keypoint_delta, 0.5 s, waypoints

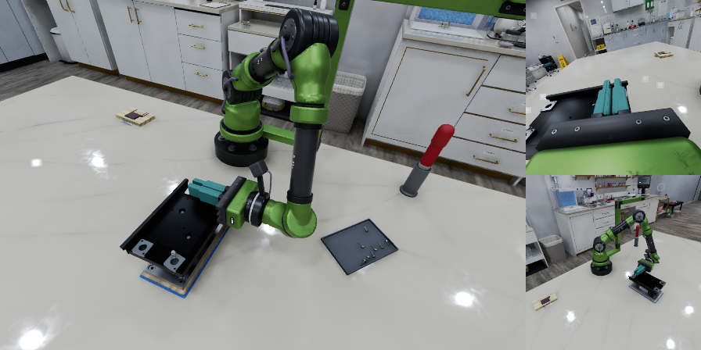R -115 387 382, -93 3 38, 38 2 93, 6. Camera 500, 4 67 74, 100 -6 0

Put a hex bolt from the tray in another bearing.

R500505499502501506498501495
